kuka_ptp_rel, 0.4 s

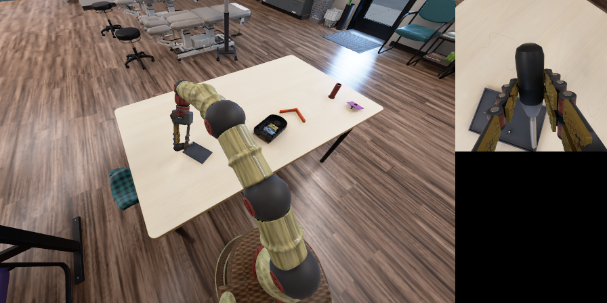R joints -22 48 10 56 22 91 39, 612 350 110, -51 20 -84, 37 93 -1, 36. Torso joints 71. Base. Camera 53 186 793, 58 -8 -81, -13 -99 0

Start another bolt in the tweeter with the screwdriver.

PTP_REL {A1 -1.62, A2 -4.62, A3 2.35, A4 4.99, A5 -2.64, A6 -6.99, A7 0.99}
GRIP(0.0)
